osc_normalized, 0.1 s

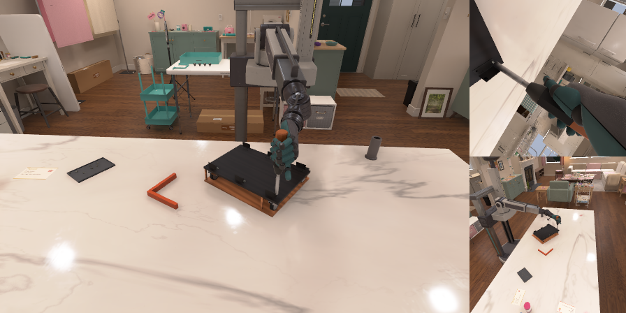R 855 -28 208, 50 -82 -27, 83 55 -13, 0, tips 63 97 78, 21 44 87, 5 35 80, -11 32 75, -28 39 72. Base. Camera 1439 -45 573, -85 -9 -52, -10 99 -1

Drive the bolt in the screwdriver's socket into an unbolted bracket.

[-0.005, 0.007, -0.006, 0.000, 0.000, 0.000, 1.00, 0.000, 0.000, 0.000, 0.000, 0.000, 0.000, 0.000, 0.000, 0.000, 0.000, 0.000, 0.000, 0.000, 0.000, 0.000, 0.000, 0.000, 0.000]
